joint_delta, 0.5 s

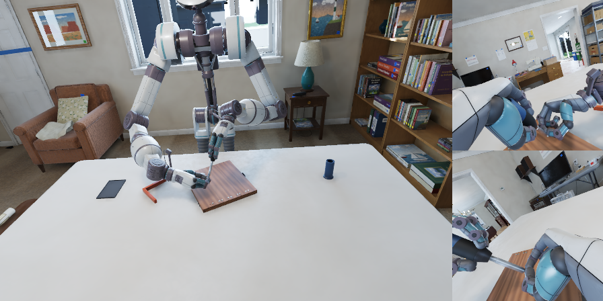R joints 33 29 -44 81 108 -49 -7, 584 22 68, -46 79 -41, 87 50 -3, 0, tips 24 51 132, 28 64 135, 9 55 82. L joints 7 26 -28 130 -2 -58 44, 540 57 179, 36 -29 -89, -92 3 -38, 21, tips 22 -37 153, 34 -79 154, 9 -78 155. Torso joints 562. Base. Camera 1546 199 760, -87 -7 -49, -4 100 -9

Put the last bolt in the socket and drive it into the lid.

R502495508477509487480500t500502499i501497498m500500502 L499500500501499501501485t504469489i497516495m499515493 B500500500
